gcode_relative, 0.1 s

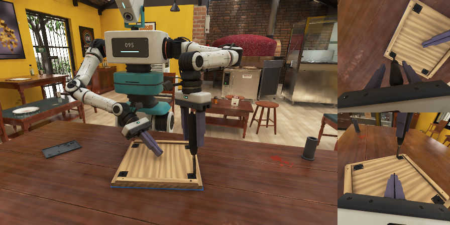R 434 241 45, 29 77 -57, 94 -35 0, 2. L 499 386 154, 4 8 -100, -67 -74 -9, 62. Base. Camera 1078 443 440, -92 -23 -31, -24 97 1

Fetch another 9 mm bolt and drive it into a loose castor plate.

T1 G91 G1 X0.0 Y0.0 Z0.0 A0.0 B0.0 C0.0 S0.3
